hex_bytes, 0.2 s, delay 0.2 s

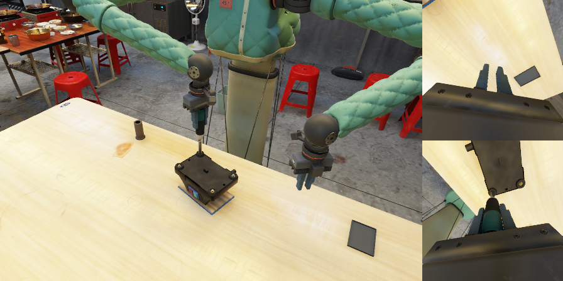R -32 544 830, 0 100 0, -76 0 -66, 32. L 297 616 598, 0 100 0, 99 0 15, 18. Camera 797, 1 60 80, 100 -2 0

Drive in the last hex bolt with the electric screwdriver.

805806810800800800FF6800800800800800800D72
